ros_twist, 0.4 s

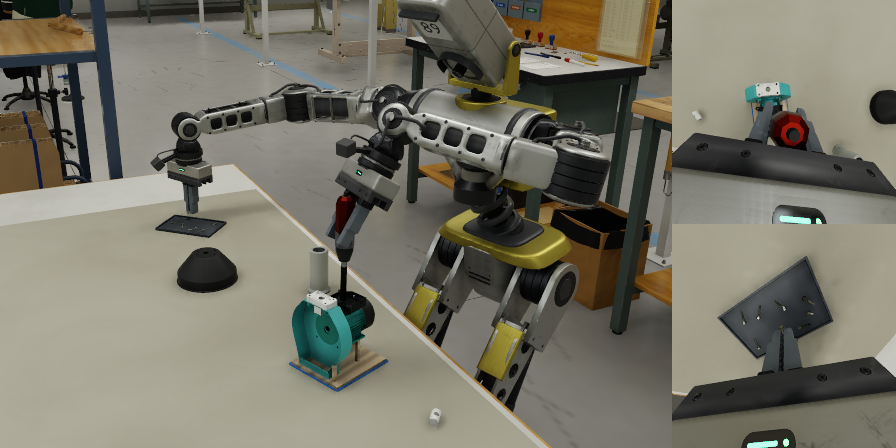R 356 -619 45, 0 0 -100, 20 -98 0, 3. L 497 76 233, 51 -14 -85, -26 -97 0, 30. Base. Camera 1278 920 724, -62 -68 -38, -74 67 1

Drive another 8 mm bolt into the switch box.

right_twist: {linear: {x: 0.000, y: 0.000, z: 0.000}, angular: {x: 0.00, y: 0.00, z: 0.00}}
right_gripper: {position: 0.005}
left_twist: {linear: {x: 0.000, y: 0.000, z: 0.000}, angular: {x: 0.00, y: 0.00, z: 0.00}}
left_gripper: {position: 0.020}
cmd_vel: {linear: {x: 0.000, y: 0.000}, angular: {z: 0.000}}
